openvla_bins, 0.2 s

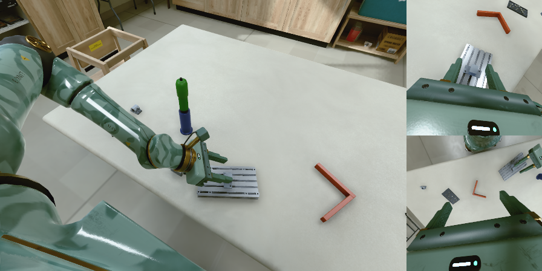R 307 4 152, 0 61 80, -87 -40 30, 110. L 61 97 570, 81 29 51, 14 76 -64, 54. Base. Camera 590, 0 -61 -79

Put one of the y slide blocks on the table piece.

128 128 128 128 128 128 255 113 116 130 120 105 94 126 128 128 128
